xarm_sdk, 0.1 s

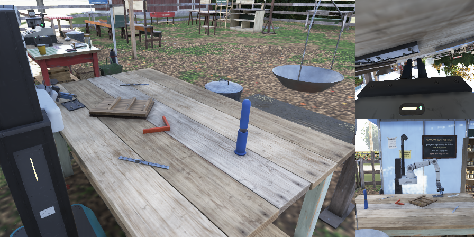R 524 -298 36, 9 -88 -46, 99 3 15, 12. Base. Camera -1012 9 578, 73 -53 -44, -59 -81 0
arm.set_servo_cartesian([523.9, -297.5, 36.2, 161.8, 61.0, 75.5])
arm.set_gripper_position(94)
base.move(0.0, 0.0, 0.0)

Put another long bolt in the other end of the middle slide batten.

arm.set_servo_cartesian([524.1, -297.5, 34.4, 161.8, 61.0, 75.4])
